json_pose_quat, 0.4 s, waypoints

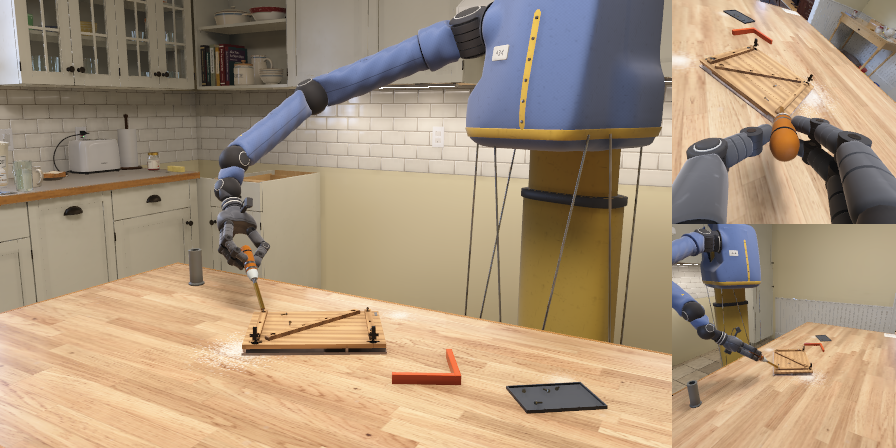R 853 -257 135, 16 79 -60, 97 -2 23, 18, tips 0 -24 175, 15 18 177, -15 14 176. Base. Camera 1505 1152 523, -54 -82 -19, -83 55 0
{"arm": {"position": [0.853, -0.257, 0.135], "rotation": [0.231, -0.600, -0.662, -0.385], "gripper": 0.018, "thumb": [0.000, -0.024, 0.175], "index": [0.015, 0.018, 0.177], "middle": [-0.015, 0.014, 0.176]}, "base": [0.000, 0.000, 0.000]}

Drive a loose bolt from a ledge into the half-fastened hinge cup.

{"arm": {"position": [0.852, -0.266, 0.141], "gripper": 0.003, "thumb": [0.000, -0.004, 0.166], "index": [0.015, -0.004, 0.167], "middle": [-0.015, 0.004, 0.172]}}
